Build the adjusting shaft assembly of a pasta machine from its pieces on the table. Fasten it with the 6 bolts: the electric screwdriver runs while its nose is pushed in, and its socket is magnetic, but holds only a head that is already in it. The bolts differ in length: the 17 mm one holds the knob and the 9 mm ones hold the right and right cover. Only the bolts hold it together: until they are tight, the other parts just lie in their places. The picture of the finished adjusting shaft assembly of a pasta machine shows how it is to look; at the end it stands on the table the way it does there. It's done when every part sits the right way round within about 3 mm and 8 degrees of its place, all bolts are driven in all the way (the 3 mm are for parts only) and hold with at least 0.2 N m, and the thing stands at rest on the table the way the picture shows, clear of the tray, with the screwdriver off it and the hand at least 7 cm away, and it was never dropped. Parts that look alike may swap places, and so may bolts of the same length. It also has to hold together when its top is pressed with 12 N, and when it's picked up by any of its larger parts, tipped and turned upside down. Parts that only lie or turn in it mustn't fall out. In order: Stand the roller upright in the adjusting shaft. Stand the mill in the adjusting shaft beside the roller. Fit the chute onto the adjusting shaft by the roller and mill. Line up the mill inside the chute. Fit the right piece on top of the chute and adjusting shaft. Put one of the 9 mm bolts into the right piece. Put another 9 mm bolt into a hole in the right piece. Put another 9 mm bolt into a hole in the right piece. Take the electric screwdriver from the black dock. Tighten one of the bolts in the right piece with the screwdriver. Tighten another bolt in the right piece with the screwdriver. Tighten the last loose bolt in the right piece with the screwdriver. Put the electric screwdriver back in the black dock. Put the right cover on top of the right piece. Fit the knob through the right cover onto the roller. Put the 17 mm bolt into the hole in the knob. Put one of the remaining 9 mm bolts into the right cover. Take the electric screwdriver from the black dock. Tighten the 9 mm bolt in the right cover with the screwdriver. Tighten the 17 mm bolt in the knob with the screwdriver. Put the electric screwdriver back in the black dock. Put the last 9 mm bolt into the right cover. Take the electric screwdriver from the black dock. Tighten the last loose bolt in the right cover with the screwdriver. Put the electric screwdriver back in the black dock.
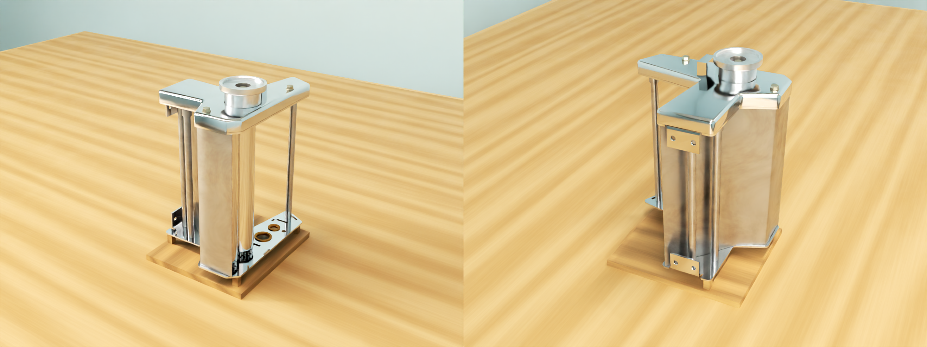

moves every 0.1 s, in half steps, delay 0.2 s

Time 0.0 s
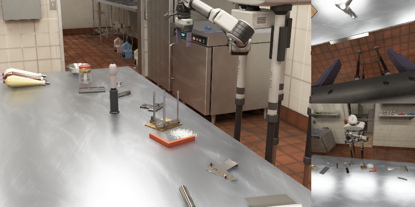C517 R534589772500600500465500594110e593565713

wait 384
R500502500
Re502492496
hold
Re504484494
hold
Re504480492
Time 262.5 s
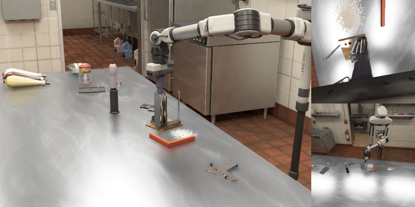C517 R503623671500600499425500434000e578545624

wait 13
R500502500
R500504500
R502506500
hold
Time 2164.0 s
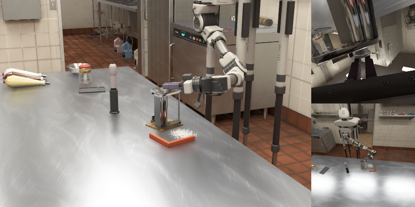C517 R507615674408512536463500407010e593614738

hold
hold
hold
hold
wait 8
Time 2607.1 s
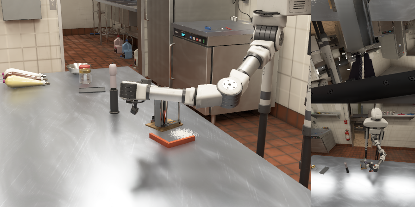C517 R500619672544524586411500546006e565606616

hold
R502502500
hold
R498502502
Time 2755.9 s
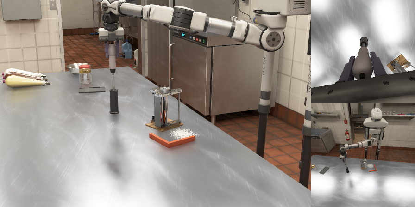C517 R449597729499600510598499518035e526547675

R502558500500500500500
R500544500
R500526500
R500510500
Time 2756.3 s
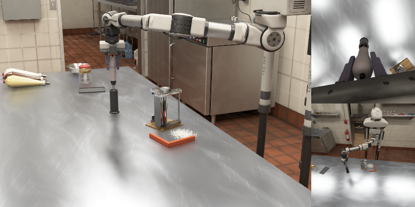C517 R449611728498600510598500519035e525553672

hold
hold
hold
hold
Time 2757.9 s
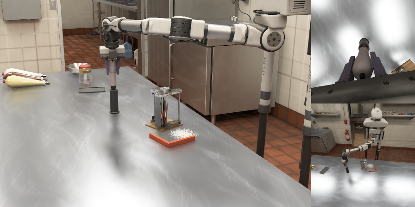C517 R449615729498600510598500519035e524555672

R502506500
R500508500
R500508500
R500508500
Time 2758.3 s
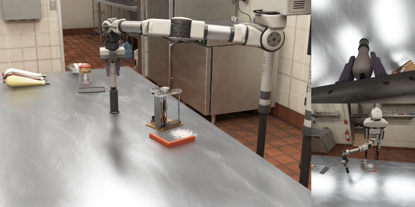C517 R449617729498600510598500519035e524556671

R500506500
R500496500
hold
hold
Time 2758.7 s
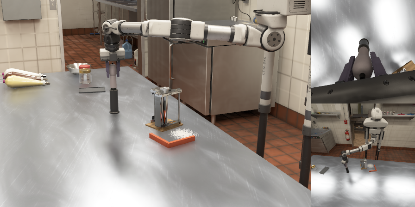C517 R449618729498600510598500519035e524557672

hold
R500498500
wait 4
R500500500500500500521
hold
hold
hold
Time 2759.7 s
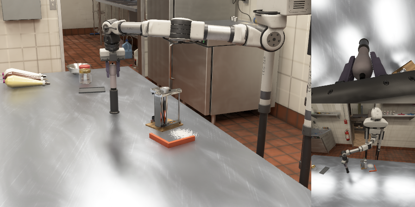C517 R449618729499600510598500519035e524556672

hold
hold
hold
hold
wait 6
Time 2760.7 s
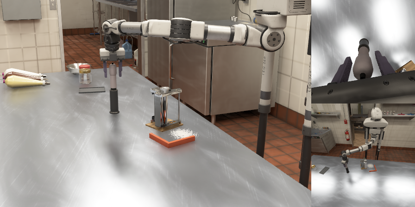C517 R449618729498600510598500519056e524556672

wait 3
R500494500
R500480498
R500462498
R500446498
R500436500
R502432500
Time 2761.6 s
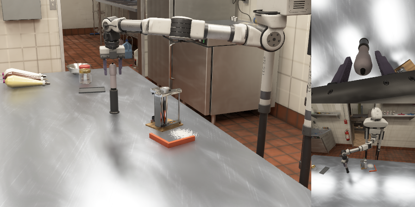C517 R449614728498600510598500519056e525554672

R502432502
R500436502
R498442502
R500456500
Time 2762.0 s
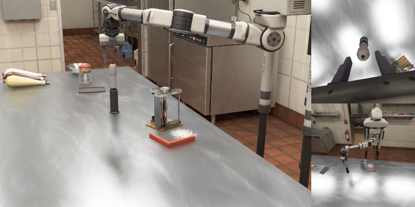C517 R449600728498600510598500519056e526548673

R500470502
hold
hold
hold
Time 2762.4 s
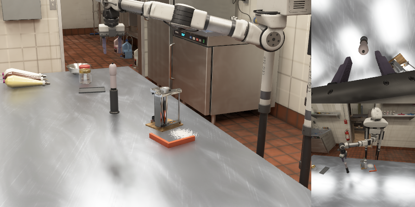C517 R449590729498600510598500519056e526543676

hold
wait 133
R500498500500500500504
R508498490500508500500
R519500475500520500500
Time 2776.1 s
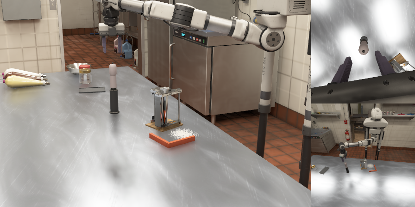C517 R449589729498600510598500519056e526543676

R529500461502536498500
R537496455502552498504
R540496453502562498500
R540498453502566498503
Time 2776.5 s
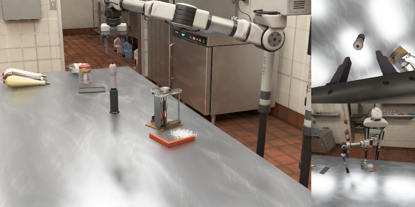C517 R454589723501599510600499499064e527542668

R537500455502566496500
R535500459502568496503
R535498461504568496500
R535496459504568498503
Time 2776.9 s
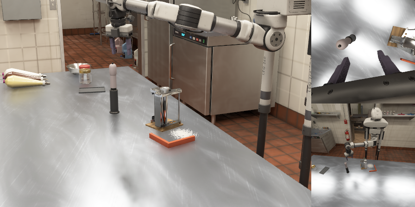C517 R462589713507599510588498452070e530542656

R535498457502568498500
R533500457502568498503
R533500455502568496500
R534500453502568496503
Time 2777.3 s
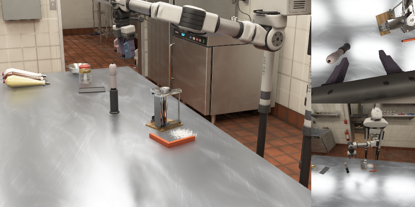C517 R470588704513599506553499415076e533543647

R534500451502566498500
R536498449502560498500e527482459
R533498455502548498500
R527498465500532498500
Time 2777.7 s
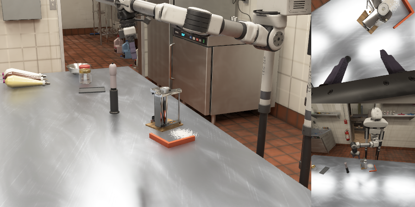C517 R477588694516599501506500400079e537544638

R515500479500518498500
R506500492500506500504
hold
R500498500500500500500
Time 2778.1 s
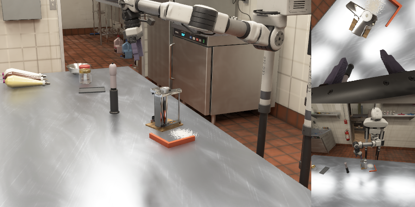C517 R482588687517599497484500401079e541541632

R500498500500500498497
R500500502
R500502502500500500500
R500500500
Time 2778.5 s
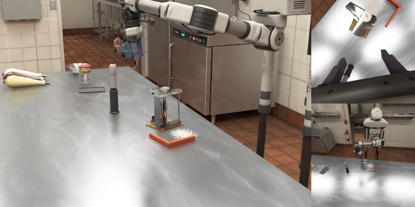C517 R482588687517598497484500401082e541541632

hold
hold
hold
hold
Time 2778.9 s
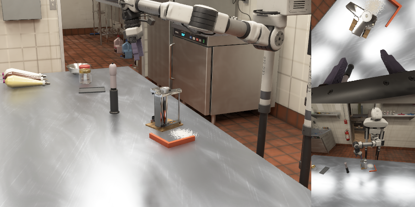C517 R482588687517598497484500401080e541541632

hold
hold
hold
hold
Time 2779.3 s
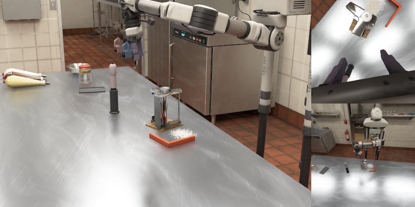C517 R482588687517598497484500401080e541541632

hold
hold
hold
hold
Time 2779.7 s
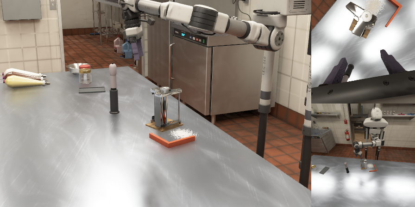C517 R482588687517598497484500401080e541541632

done
